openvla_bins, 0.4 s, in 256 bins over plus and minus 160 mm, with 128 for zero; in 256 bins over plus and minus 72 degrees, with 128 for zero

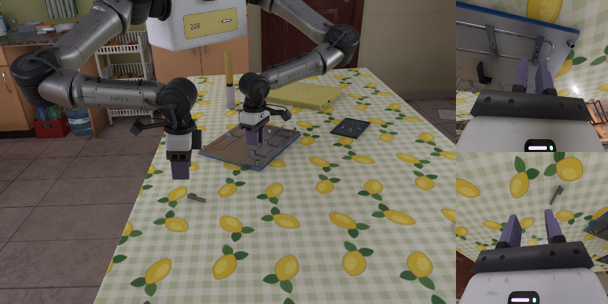R -108 37 860, -1 87 50, -2 -50 87, 44. L 85 -38 1155, 5 89 46, -56 41 -72, 18. Base. Camera 571, -6 -88 -47

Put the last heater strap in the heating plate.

96 148 144 132 141 148 120 175 98 136 128 124 125 48 128 128 128
